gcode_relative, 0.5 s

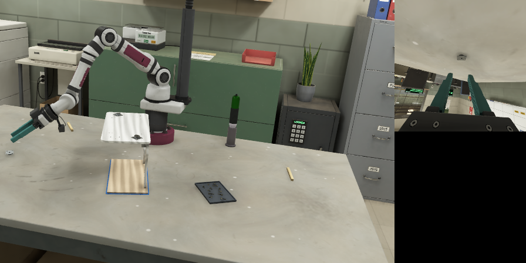R 392 -438 72, 38 -71 -59, 85 52 -7, 37. Camera 1778 473 669, -94 -15 -32, -19 98 9

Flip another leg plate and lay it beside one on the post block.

G91 G1 X1.7 Y-9.6 Z-37.3
